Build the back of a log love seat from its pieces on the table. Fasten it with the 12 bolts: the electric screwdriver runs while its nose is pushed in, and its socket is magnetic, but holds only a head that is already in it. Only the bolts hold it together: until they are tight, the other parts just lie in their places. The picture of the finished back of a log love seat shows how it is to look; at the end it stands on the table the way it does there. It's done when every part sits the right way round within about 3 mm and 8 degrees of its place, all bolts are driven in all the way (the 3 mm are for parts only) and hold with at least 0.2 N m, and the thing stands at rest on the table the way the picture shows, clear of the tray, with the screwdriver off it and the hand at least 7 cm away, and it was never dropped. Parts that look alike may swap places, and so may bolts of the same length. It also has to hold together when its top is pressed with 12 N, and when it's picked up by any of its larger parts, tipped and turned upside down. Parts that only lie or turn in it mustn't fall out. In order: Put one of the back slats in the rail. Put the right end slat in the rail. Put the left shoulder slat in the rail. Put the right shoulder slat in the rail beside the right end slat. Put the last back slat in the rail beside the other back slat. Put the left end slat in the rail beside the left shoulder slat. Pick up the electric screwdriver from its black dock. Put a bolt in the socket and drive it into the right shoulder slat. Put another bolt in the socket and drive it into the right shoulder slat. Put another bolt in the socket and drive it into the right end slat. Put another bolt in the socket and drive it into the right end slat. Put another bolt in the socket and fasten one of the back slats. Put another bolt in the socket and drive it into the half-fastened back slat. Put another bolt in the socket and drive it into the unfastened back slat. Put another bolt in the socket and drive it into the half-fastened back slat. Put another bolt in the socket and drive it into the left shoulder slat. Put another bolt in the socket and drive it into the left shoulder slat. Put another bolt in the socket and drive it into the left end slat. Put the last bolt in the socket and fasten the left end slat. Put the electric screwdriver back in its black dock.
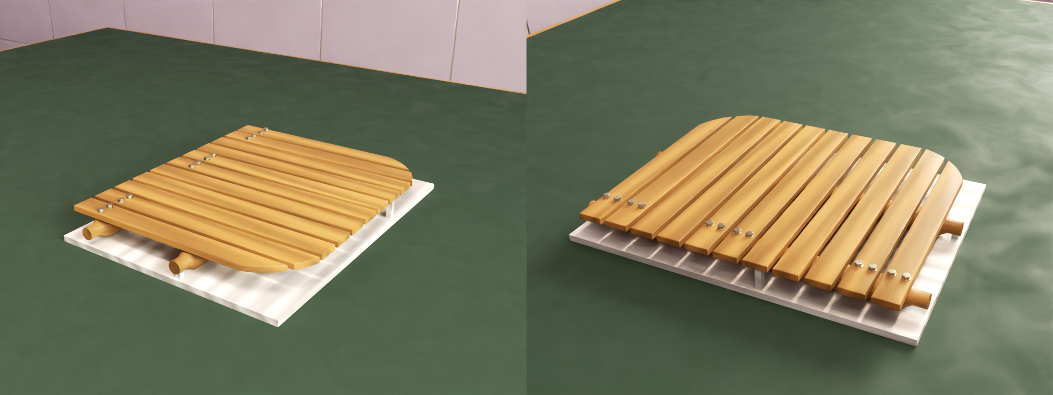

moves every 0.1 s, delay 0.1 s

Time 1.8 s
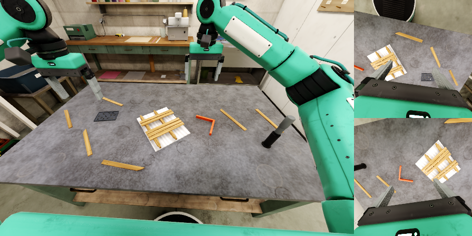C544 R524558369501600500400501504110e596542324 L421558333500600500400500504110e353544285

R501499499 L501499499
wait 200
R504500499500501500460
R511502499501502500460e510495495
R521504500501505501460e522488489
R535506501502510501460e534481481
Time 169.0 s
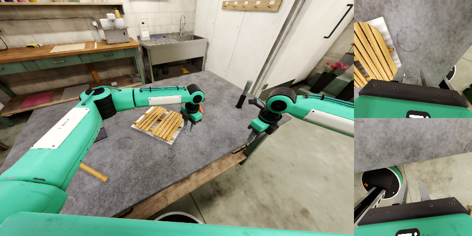C544 R587615334500600500589500547030e655558270 L512627362494600496566501425040e429566336

L447495510502482503500
L446495510502481503500
L447496511502480502500e462495490
L448497511502478502500
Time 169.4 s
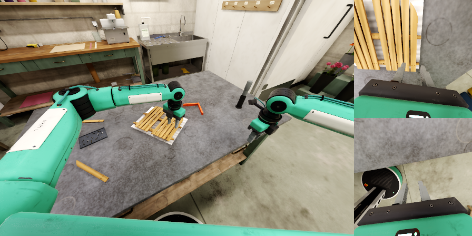C544 R587615334500600500589500547030e655558270 L490626366492600497583505445040e411564332

L448497510502477503500
L450496510502477503500
L450496510502477503500
L450496510503476503500e472495486
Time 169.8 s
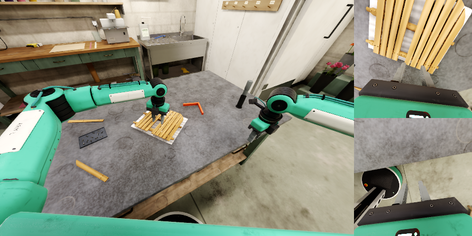C544 R587614334500600500589500547030e655557270 L469624371489599497597510476040e396562327

L449496511504475503500
L451496510504475503500
L451496509503475503500
L451495509504475503500e478496485
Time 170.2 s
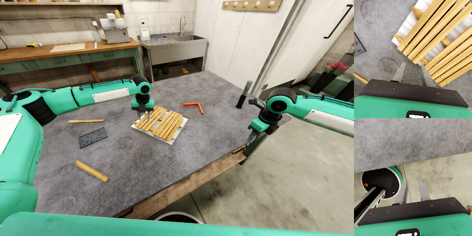C544 R587615334500600500589500547030e655558270 L448623375486599497598514512040e384561320

L450495510504475503500
L450495509505475503500
L449496508505475503500
L450496508505475503500
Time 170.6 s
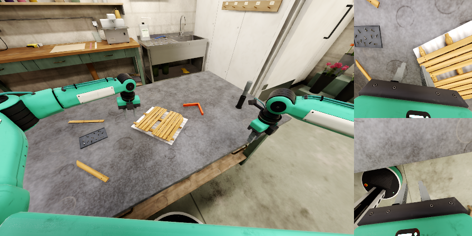C544 R588616334500600500589500547030e655558270 L427622379483599498586516548040e374560313

L450497508505475503500e485497487
Re499502502 L450497508505475502500
L451496509505477502500e489498489
L449497510505477503500
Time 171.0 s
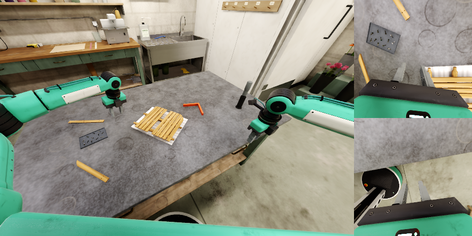C544 R588615334500600500589500547030e656557270 L406621383481598498562514577040e367559306

L449494510505477503500
L448497509505478502500
L448496511505479502500
L449496511505481503500
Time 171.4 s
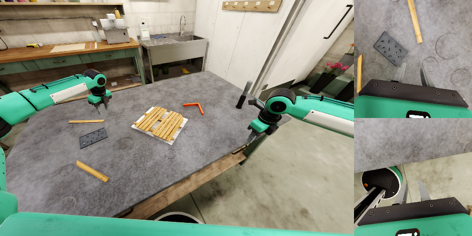C544 R588616334500600500589500547030e656558270 L384620387478598498533510594040e363560302

L450495510505482503500e499497499
Re499504502 L449495510505483502500
L448496510505485502500e503499503
L451497508504488502500
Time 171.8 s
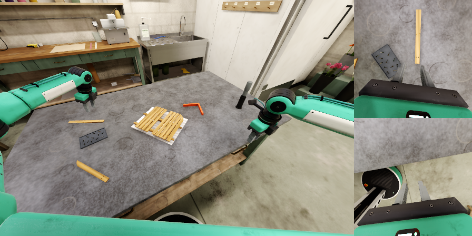C544 R588615334500600500589500547030e656556271 L362618392476597498507504600040e362558300

L459494507503491501500
L470498504502494501500
L481499503501497501500
L491499502501498501500
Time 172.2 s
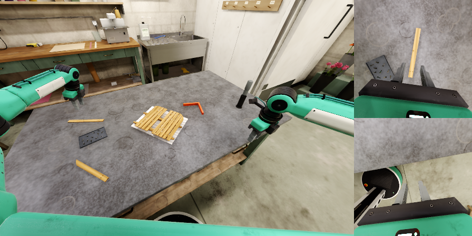C544 R588614334500600500589500547030e656557270 L346616394475597498495501600040e363558301

hold
L500498499
hold
hold
hold
